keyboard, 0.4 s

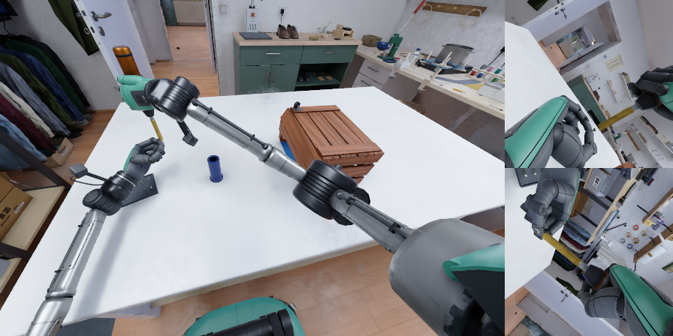R -274 210 470, -23 13 96, -96 15 -25, 0, tips 35 63 103, 20 37 68, 6 36 68, -9 32 64, -22 31 61. L -257 349 411, 86 -20 47, 48 0 -88, 0, tips 18 -39 106, 19 -51 108, 6 -44 65, -10 -42 57, -22 -41 52. Base. Head -14 37. Camera 1243, 3 74 67, 100 -4 0

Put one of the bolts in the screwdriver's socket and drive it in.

L> d1 r6 l3 middle 0 0 -1 ring 0 -1 -1 little 0 -1 0
